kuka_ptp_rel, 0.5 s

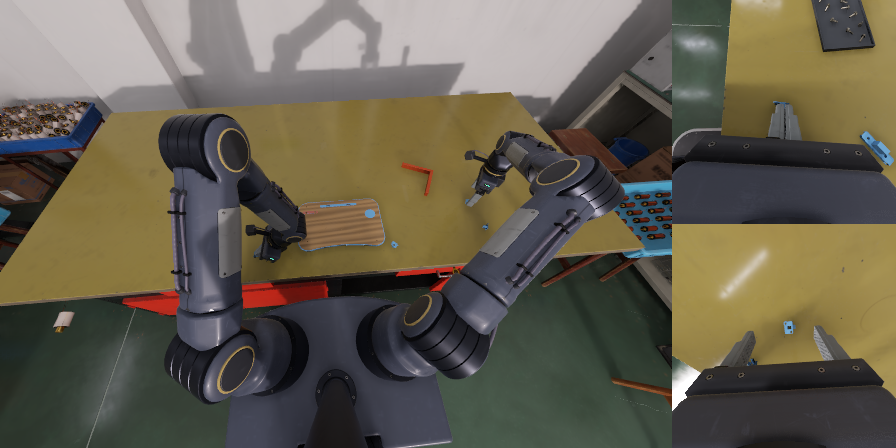R joints 42 51 13 55 -29 66 -81, 514 -559 60, 0 0 -100, 84 -55 0, 85. L joints -25 55 -10 120 -70 54 -10, 366 223 21, 6 64 -77, 100 -9 0, 1. Torso joints 481. Base. Camera 41 -8 719, 51 -4 -86, -9 -100 0

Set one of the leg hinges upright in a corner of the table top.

L: PTP_REL {A1 -0.17, A2 -1.51, A3 0.16, A4 0.44, A5 0.69, A6 0.66, A7 -1.12}
L: GRIP(0.0)
